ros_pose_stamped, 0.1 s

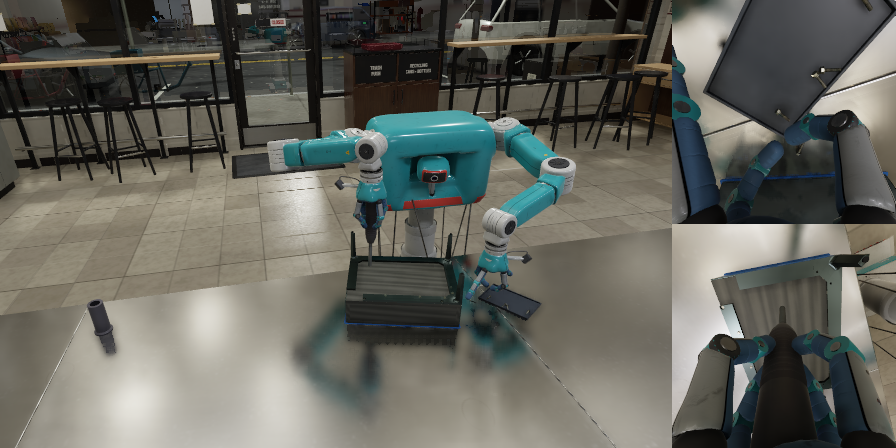R 430 -301 255, 0 0 -100, -36 93 0, 25, tips 0 -19 122, 18 0 122, 0 19 122, -19 0 122. L 502 40 40, 1 0 -100, 89 46 0, 7, tips 0 10 111, 96 0 109, 0 -10 111, -97 0 108. Base. Camera 1484 -544 793, -89 12 -45, 15 99 -3
right_pose: {position: {x: 0.4298, y: -0.3005, z: 0.2546}, orientation: {x: 0.182, y: -0.983, z: -0.002, w: 0.001}}
right_gripper: {position: 0.0252}
right_thumb: {thumb_x: 0.0000, thumb_y: -0.0191, thumb_z: 0.1222}
right_index: {index_x: 0.0183, index_y: 0.0000, index_z: 0.1221}
right_middle: {middle_x: 0.0000, middle_y: 0.0195, middle_z: 0.1222}
right_ring: {ring_x: -0.0193, ring_y: 0.0000, ring_z: 0.1220}
left_pose: {position: {x: 0.5022, y: 0.0398, z: 0.0399}, orientation: {x: 0.522, y: 0.853, z: 0.001, w: 0.002}}
left_gripper: {position: 0.0070}
left_thumb: {thumb_x: 0.0000, thumb_y: 0.0102, thumb_z: 0.1111}
left_index: {index_x: 0.0963, index_y: 0.0000, index_z: 0.1085}
left_middle: {middle_x: 0.0000, middle_y: -0.0102, middle_z: 0.1112}
left_ring: {ring_x: -0.0967, ring_y: 0.0000, ring_z: 0.1082}
base: {forward: 0.0000, left: 0.0000, turn_left: 0.000}

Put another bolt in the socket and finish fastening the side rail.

right_pose: {position: {x: 0.4297, y: -0.3004, z: 0.2556}, orientation: {x: 0.182, y: -0.983, z: -0.001, w: 0.001}}
right_gripper: {position: 0.0102}
right_thumb: {thumb_x: 0.0000, thumb_y: 0.0049, thumb_z: 0.1082}
right_index: {index_x: -0.0157, index_y: 0.0030, index_z: 0.0971}
right_middle: {middle_x: -0.0010, middle_y: -0.0175, middle_z: 0.0932}
right_ring: {ring_x: 0.0147, ring_y: 0.0030, ring_z: 0.0980}
left_pose: {position: {x: 0.5021, y: 0.0389, z: 0.0299}, orientation: {x: 0.522, y: 0.853, z: 0.000, w: 0.001}}
left_gripper: {position: 0.0073}
left_thumb: {thumb_x: 0.0000, thumb_y: 0.0100, thumb_z: 0.1116}
left_index: {index_x: 0.0961, index_y: 0.0000, index_z: 0.1088}
left_middle: {middle_x: 0.0000, middle_y: -0.0103, middle_z: 0.1115}
left_ring: {ring_x: -0.0966, ring_y: 0.0000, ring_z: 0.1083}
base: {forward: 0.0001, left: 0.0000, turn_left: 0.000}
